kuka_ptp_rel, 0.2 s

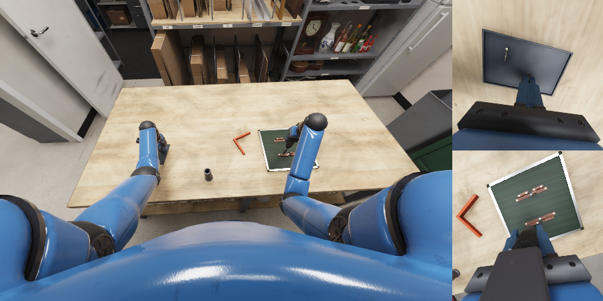R joints 21 15 111 4 -106 -9, 537 -373 188, 34 -6 -94, -17 -99 0, 37. L joints 16 35 50 0 -85 -111, 606 363 15, -1 0 -100, 100 -9 -1, 2. Torso joints 678. Base. Camera 98 -4 829, 52 -3 -86, -6 -100 0

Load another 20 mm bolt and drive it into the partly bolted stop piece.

R: PTP_REL {A1 0.08, A2 -0.23, A3 -0.30, A4 0.02, A5 0.52, A6 -0.10}
R: GRIP(27.2)
L: GRIP(0.0)
